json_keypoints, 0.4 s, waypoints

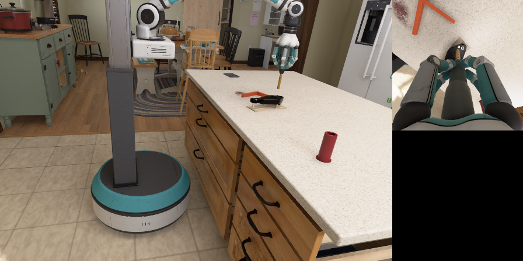R 680 -247 970, -1 0 -100, 1 -100 0, 24, tips 0 -20 146, 20 -6 146, 12 17 146, -11 16 146, -18 -6 145. Base. Camera -62 -1406 1184, 25 88 -41, 97 -24 6
{"arm": {"points": [681.2, -247.1, 1090.3, 680.2, -224.7, 970.3, 680.6, -269.2, 970.3], "thumb": [0.0, -19.9, 145.5], "index": [19.9, -6.4, 145.5], "middle": [12.1, 17.1, 145.8], "ring": [-11.3, 16.2, 145.7], "little": [-18.5, -5.7, 145.2]}, "base": [0.0, 0.0, 0.000]}

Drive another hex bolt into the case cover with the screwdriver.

{"arm": {"points": [680.6, -174.2, 1087.5, 677.9, -159.8, 967.5, 683.3, -189.1, 967.5], "thumb": [0.0, 8.1, 127.5], "index": [-19.2, 9.5, 109.6], "middle": [-12.3, -17.5, 111.5], "ring": [14.7, -16.8, 109.7], "little": [19.2, 6.1, 112.5]}}
